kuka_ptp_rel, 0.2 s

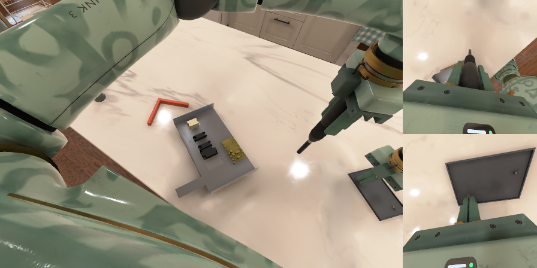R joints 47 30 -35 62 83 -111 -89, 537 -332 24, -6 6 -100, -69 -72 -1, 2. L joints 108 -6 -95 74 136 -106 39, 448 -95 295, 0 1 -100, -96 -28 -1, 34. Torso joints 338. Base. Head 28 58. Camera 128 32 600, 47 25 -85, 47 -88 0

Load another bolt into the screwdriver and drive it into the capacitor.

R: PTP_REL {A1 -1.01, A2 1.25, A3 1.39, A4 4.21, A5 3.44, A6 -2.13, A7 10.79}
R: GRIP(0.0)
L: GRIP(24.6)
